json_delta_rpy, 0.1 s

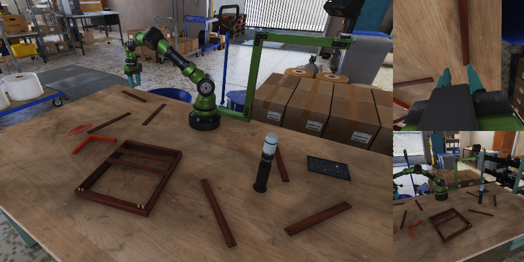R -12 -492 114, 0 1 -100, -99 11 0, 40. Camera 871 459 586, -72 -42 -54, -51 86 1

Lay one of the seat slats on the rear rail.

{"arm": {"position": {"x": -8.3, "y": -6.3, "z": -2.6}, "rotation": {"roll": 0.5, "pitch": -0.1, "yaw": -1.0}}}
